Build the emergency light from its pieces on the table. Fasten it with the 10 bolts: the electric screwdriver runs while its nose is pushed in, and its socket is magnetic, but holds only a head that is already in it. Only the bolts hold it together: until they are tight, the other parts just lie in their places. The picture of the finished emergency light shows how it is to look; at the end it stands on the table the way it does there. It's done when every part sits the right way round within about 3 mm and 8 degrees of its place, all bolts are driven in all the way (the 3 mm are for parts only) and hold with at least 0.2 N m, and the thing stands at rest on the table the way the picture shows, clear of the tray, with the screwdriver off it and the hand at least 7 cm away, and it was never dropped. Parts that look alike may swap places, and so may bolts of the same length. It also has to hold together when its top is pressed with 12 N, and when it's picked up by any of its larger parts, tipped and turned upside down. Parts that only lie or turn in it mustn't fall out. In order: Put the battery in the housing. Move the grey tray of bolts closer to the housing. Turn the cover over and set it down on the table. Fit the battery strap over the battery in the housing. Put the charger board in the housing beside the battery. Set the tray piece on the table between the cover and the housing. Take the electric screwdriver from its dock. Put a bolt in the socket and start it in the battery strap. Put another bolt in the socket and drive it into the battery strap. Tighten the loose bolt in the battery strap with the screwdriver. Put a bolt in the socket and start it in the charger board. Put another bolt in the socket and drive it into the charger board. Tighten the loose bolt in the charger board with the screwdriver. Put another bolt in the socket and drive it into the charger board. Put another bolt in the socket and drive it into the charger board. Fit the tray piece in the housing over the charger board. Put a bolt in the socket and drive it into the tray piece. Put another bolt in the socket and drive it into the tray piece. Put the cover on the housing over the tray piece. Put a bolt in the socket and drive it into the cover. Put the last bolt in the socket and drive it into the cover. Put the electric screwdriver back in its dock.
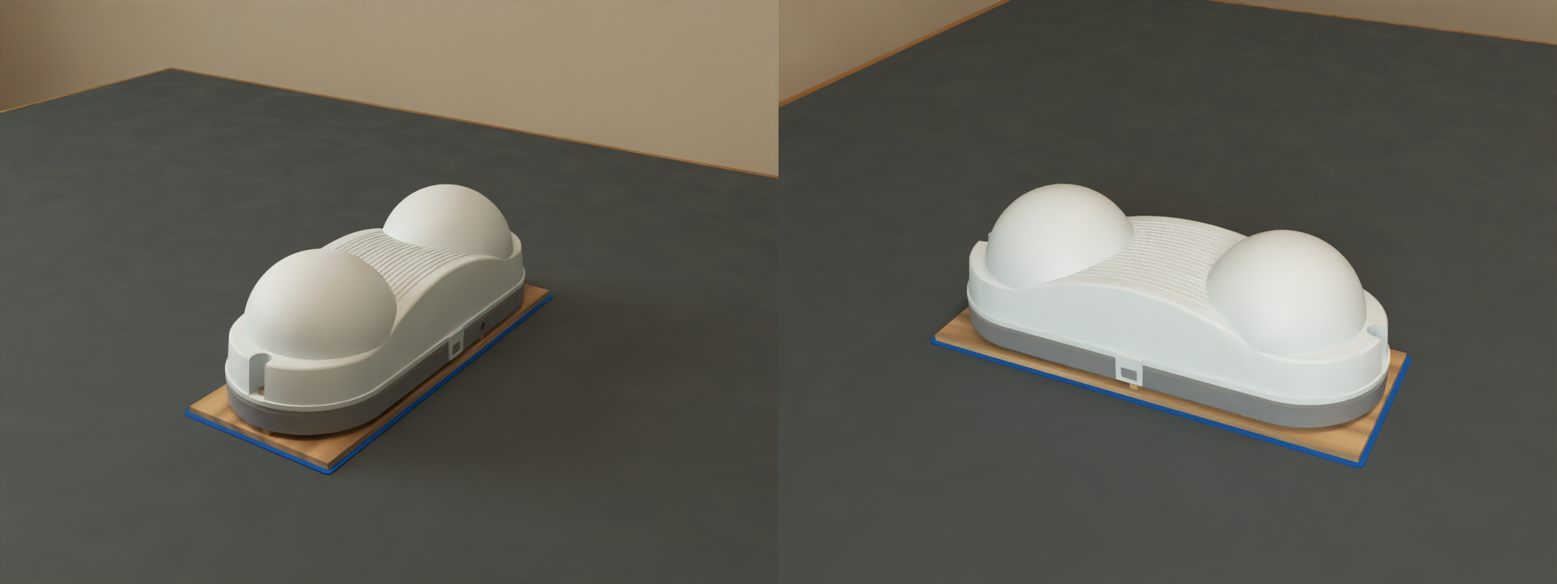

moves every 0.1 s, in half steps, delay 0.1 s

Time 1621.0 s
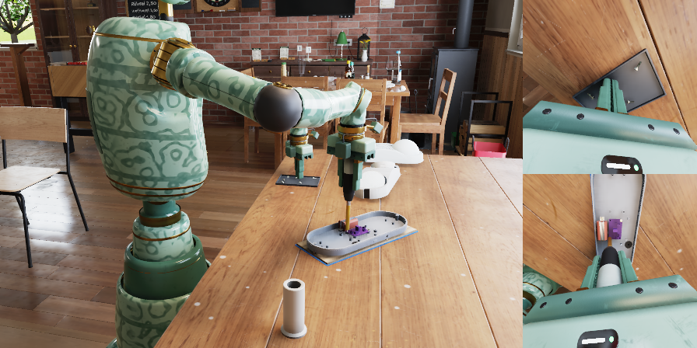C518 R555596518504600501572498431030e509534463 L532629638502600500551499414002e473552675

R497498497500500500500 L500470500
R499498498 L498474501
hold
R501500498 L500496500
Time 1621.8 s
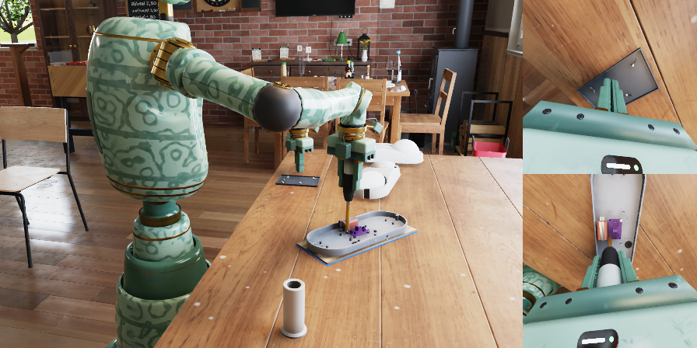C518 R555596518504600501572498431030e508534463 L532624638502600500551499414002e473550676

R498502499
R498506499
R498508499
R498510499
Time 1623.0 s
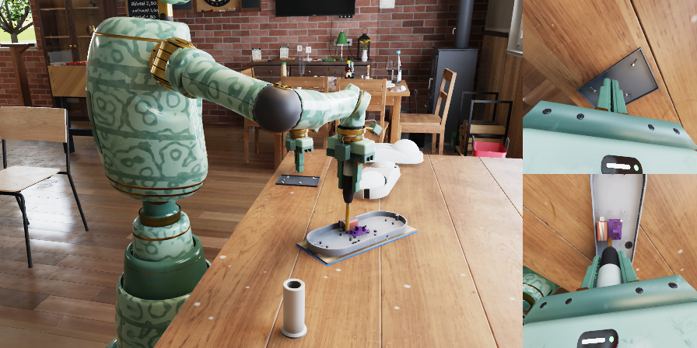C518 R555597518504600501572498431030e509534463 L532624638502600500551499414002e473550676

hold
R500512500
hold
hold
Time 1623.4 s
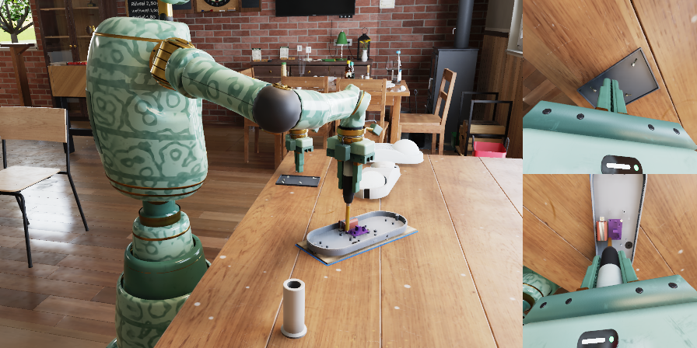C518 R555597518504600501572498431030e509535463 L532624638502600500551499414002e473550676

hold
hold
hold
hold
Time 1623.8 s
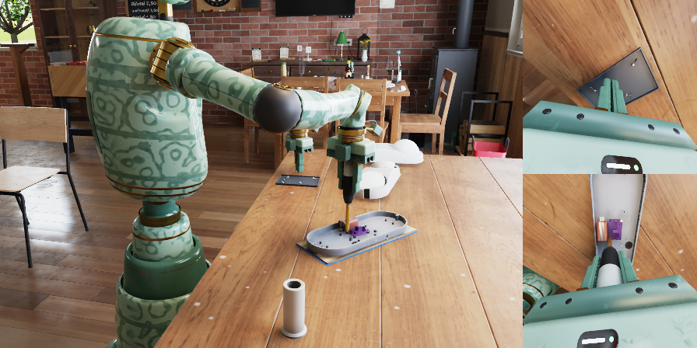C518 R555598518504600501572498431030e509535463 L532624638502600500551499414002e473550676

hold
hold
hold
hold
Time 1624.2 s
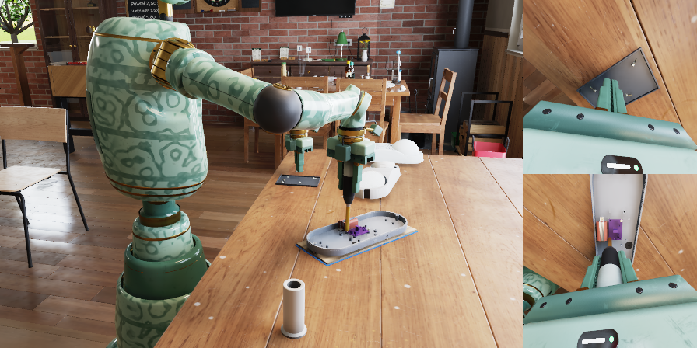C518 R555598518504600501572498431030e509535463 L532624638502600500551499414002e473550676

hold
hold
hold
hold
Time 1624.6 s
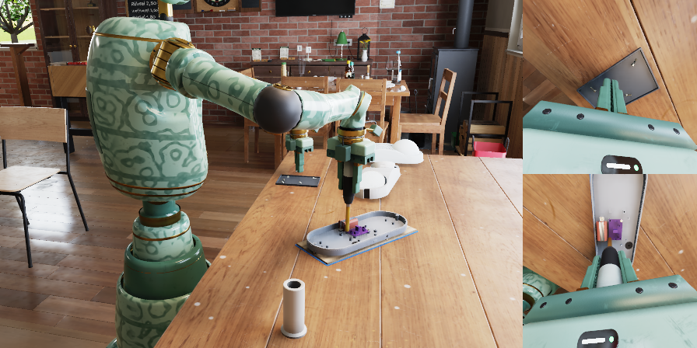C518 R555598518504600501572498431030e509535463 L532624638502600500551499414002e473550676

hold
hold
hold
hold
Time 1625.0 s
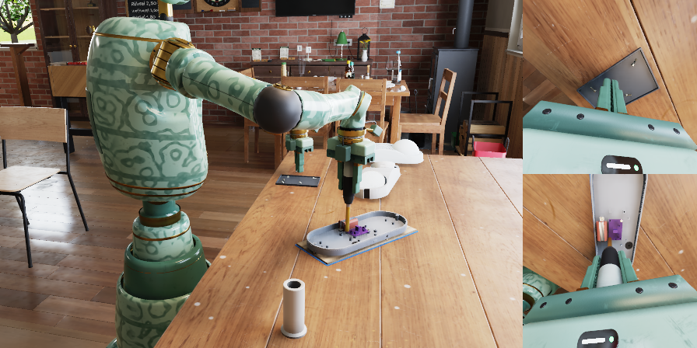C518 R555598518504600501572498431030e509535463 L532624638502600500551499414002e473550676

hold
hold
hold
hold
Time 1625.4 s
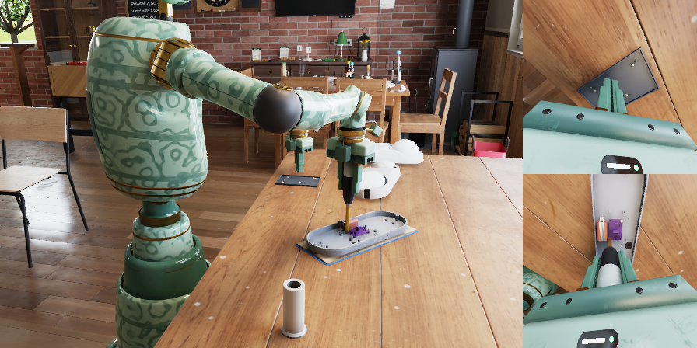C518 R555598518504600501573498432030e509535463 L532624638502600500551499414002e473550676

hold
hold
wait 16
R501502496503500503500
R504496493507500504500
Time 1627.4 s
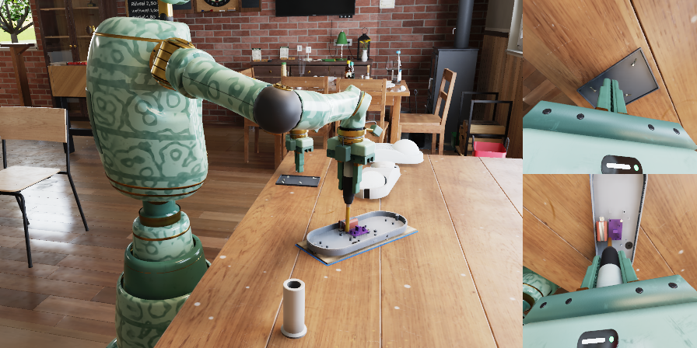C518 R555598518503600501572498431030e509535463 L532624638502600500551499414002e473550676

R499494498502500501500
R491498510490500493500
R490494512488500492500
R499486502500500500500
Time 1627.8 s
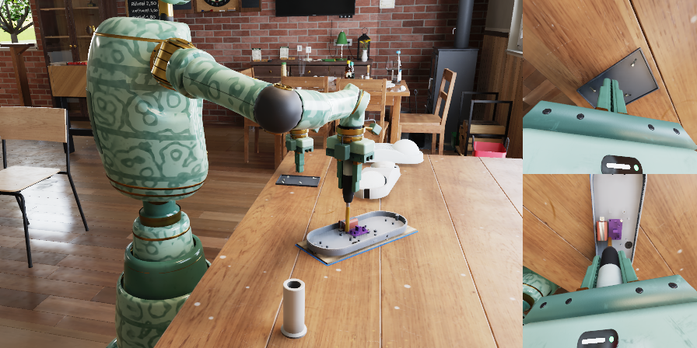C518 R554597519505600498573495431030e509534463 L532624638502600500551499414002e473550676

R504482495507502504500
R501486496
hold
hold
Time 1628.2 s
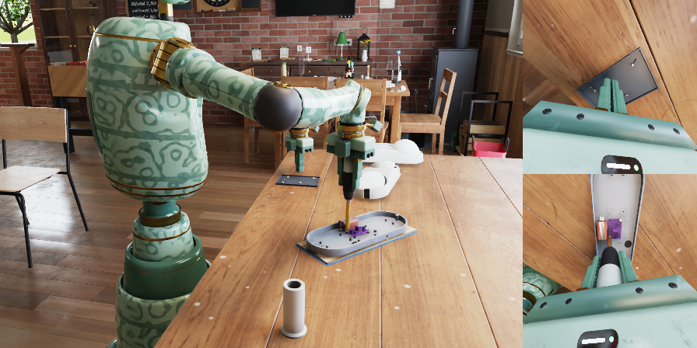C518 R555595518504600501572497431030e509533463 L532624638502600500551499414002e473550676

hold
hold
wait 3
R498494499
R500488500
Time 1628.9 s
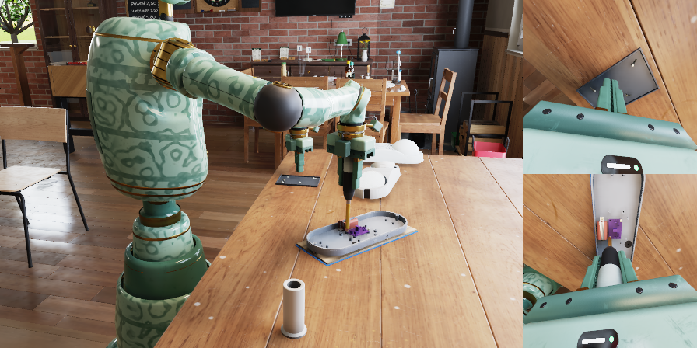C518 R555595518504600500572497431030e509533463 L532624638502600500551499414002e473550676

R504476501
R512462501
R529460502
R549474501
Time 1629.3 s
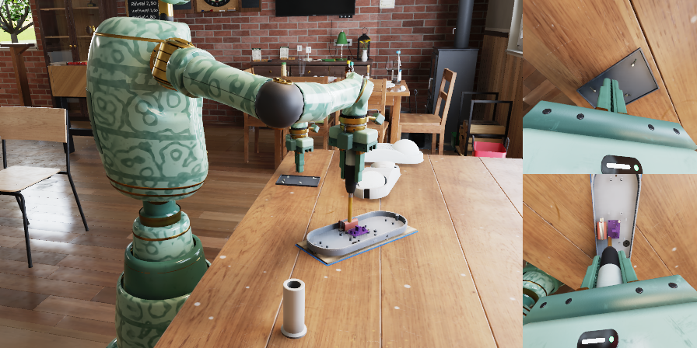C518 R557589518504600501572497431030e509532463 L532624638502600500551499414002e473550676

R558496500e527498530
R548514501500500500500
R529524500
R510526501
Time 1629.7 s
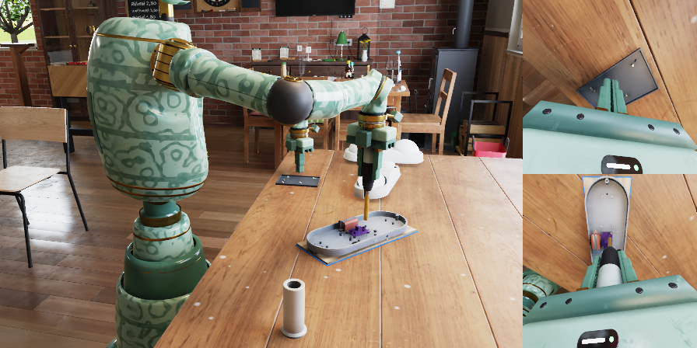C518 R567590519503600500572498431030e514532469 L532624638502600500551499414002e473550676

R502524499
R500518500
R502510501
R500506500
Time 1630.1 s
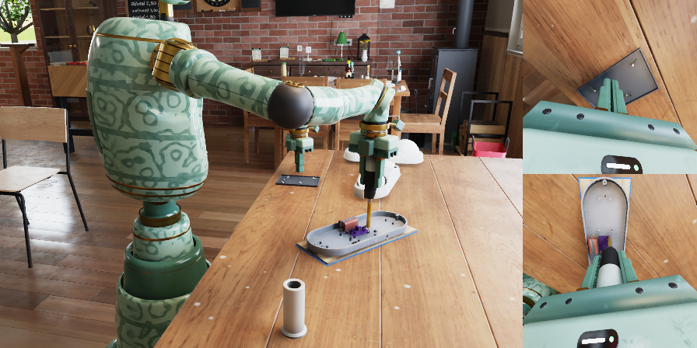C518 R569595519504600500572498431030e515534470 L532624638502600500551499414002e473550676

hold
R500500500
R500500500
hold
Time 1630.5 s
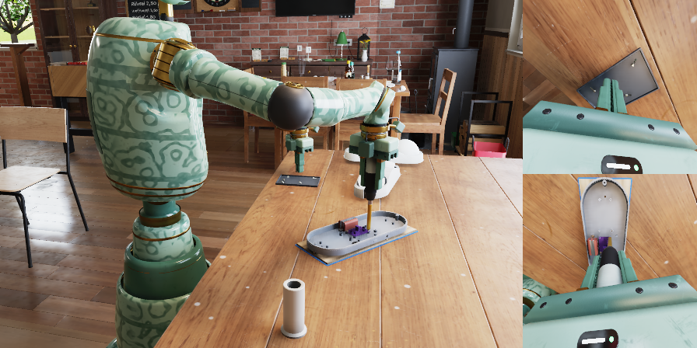C518 R569596519504600501572498431030e515535470 L532624638502600500551499414002e473550676

R498502501
hold
hold
R498504499
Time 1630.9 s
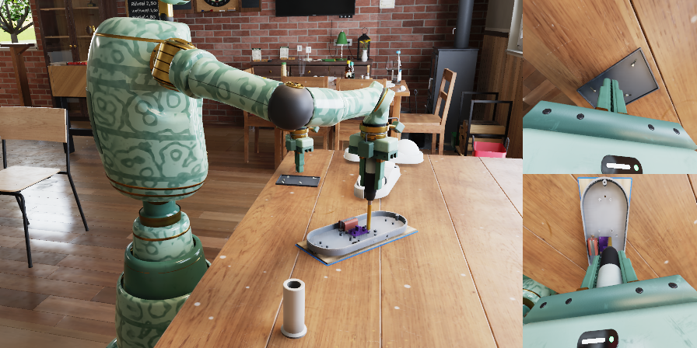C518 R569596519504600500572497431030e515535471 L532624638502600500551499414002e473550676

R499502498
R499504498
hold
R498506499
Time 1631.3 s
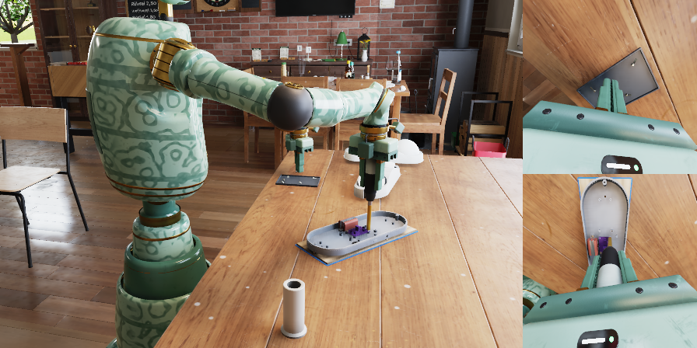C518 R569596519504600501572498431030e515535470 L532624638502600500551499414002e473550676

hold
R498506501
hold
R500506500
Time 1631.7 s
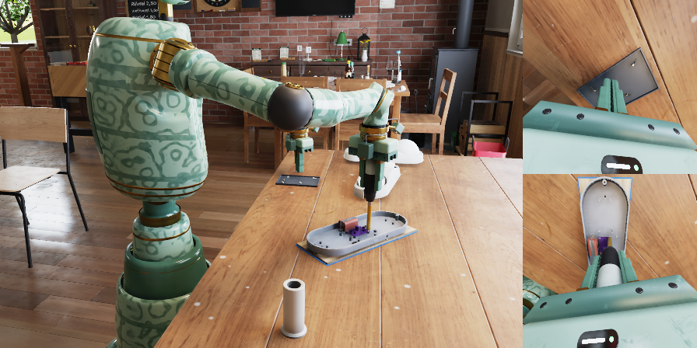C518 R569597519504600500572497431030e515535470 L532624638502600500551499414002e473550676

R501508498
hold
hold
R498508499
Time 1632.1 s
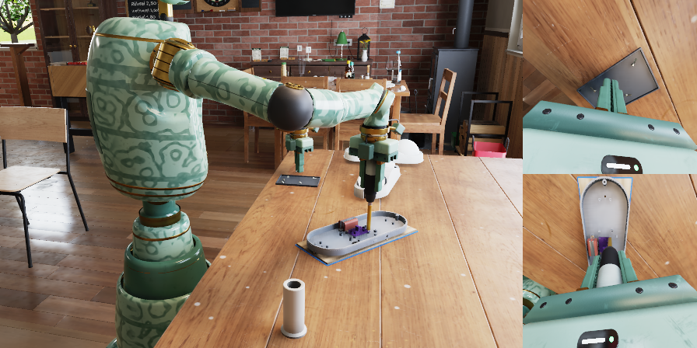C518 R569597519504600501572498431030e515535471 L532624638502600500551499414002e473550676

hold
hold
hold
R501508498
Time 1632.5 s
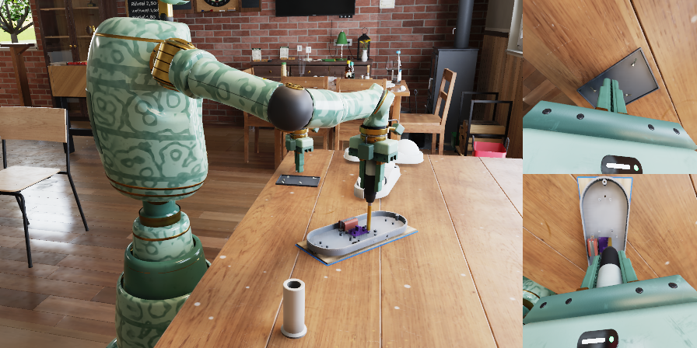C518 R569597519504600500572498431030e515535471 L532624638502600500551499414002e473550676

hold
hold
R498508499
hold
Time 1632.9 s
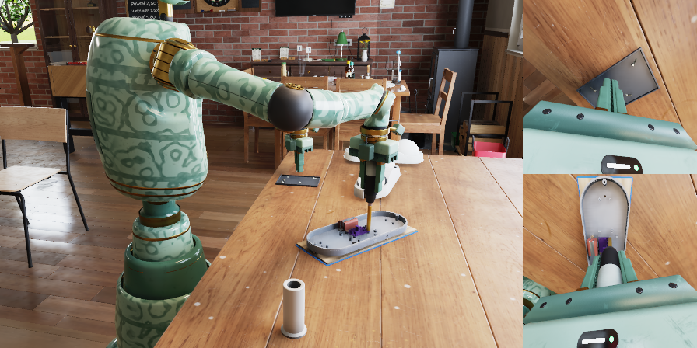C518 R569598519503600501572498431030e515536471 L532624638502600500551499414002e473550676

R499508498
hold
hold
hold
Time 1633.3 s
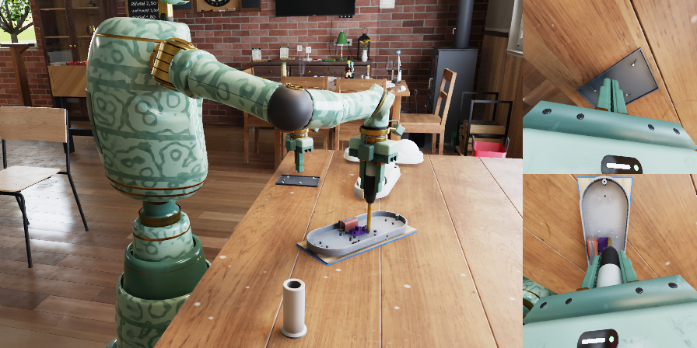C518 R569598519504600501572498431030e515536471 L532624638502600500551499414002e473550676

R498508499
hold
hold
hold
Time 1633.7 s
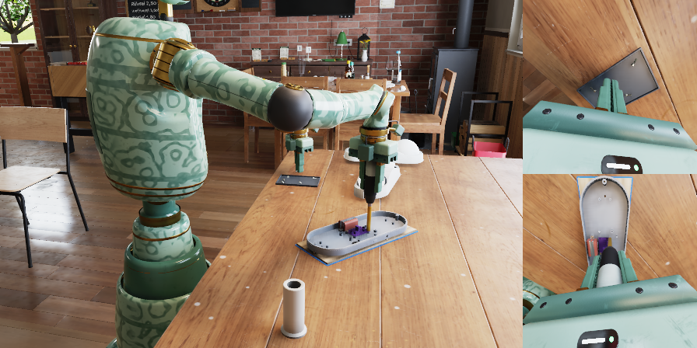C518 R569598519504600501572498431030e515536471 L532624638502600500551499414002e473550676

hold
hold
hold
hold
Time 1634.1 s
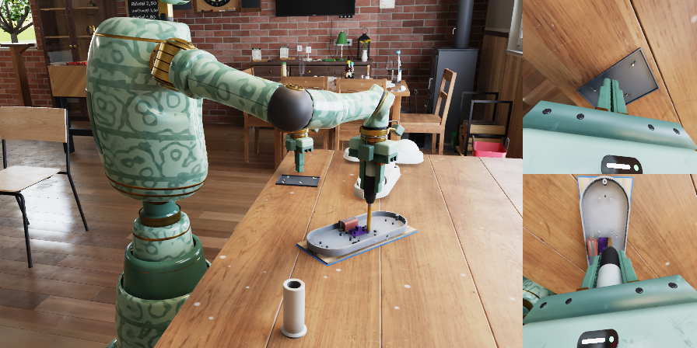C518 R569598519504600501572498431030e515536471 L532624638502600500551499414002e473550676

hold
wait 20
R501504498502500501500
R504498493505500504500
R504492495505500504500
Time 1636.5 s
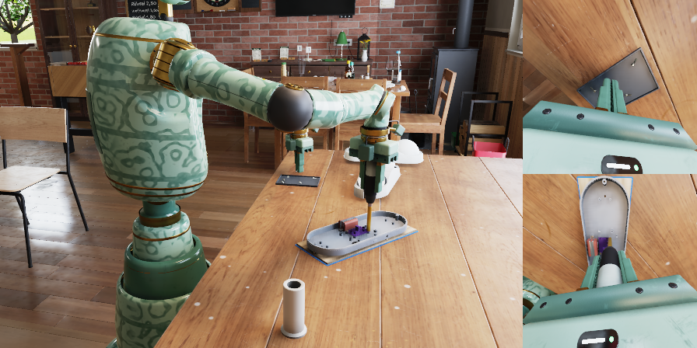C518 R569598518503600502572499431030e515536471 L532624638502600500551499414002e473550676

R495496505495500496500
R488494513486500490500
R495488505495500495500
R502482494505500504500
